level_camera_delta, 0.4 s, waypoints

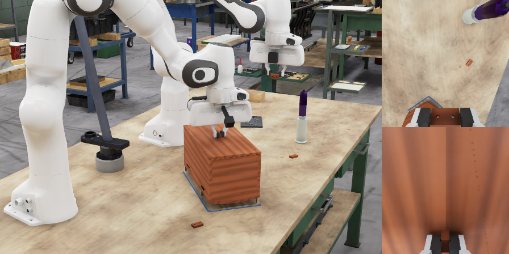R 87 569 1647, 0 100 0, -97 0 -25, 7. L 313 457 2012, 0 100 0, 90 0 -43, 30. Camera 757, 0 32 95, 100 1 0

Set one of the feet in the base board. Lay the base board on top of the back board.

R500502500500500500515 L501500498501498499470
